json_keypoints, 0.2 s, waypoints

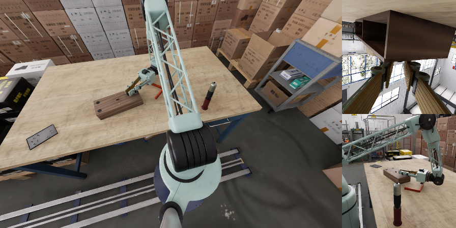R 574 -214 93, 0 100 3, -100 0 0, 25. Base. Camera 17 147 668, 29 -49 -82, -86 -51 0
{"arm": {"points": [574.0, -334.3, 89.4, 596.2, -214.3, 92.5, 551.3, -214.4, 92.7]}, "base": [0.0, 0.0, 0.000]}

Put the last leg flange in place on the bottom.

{"arm": {"points": [573.5, -333.5, 85.2, 590.9, -213.5, 88.6, 555.6, -213.5, 88.7]}, "base": [0.1, 0.0, 0.000]}
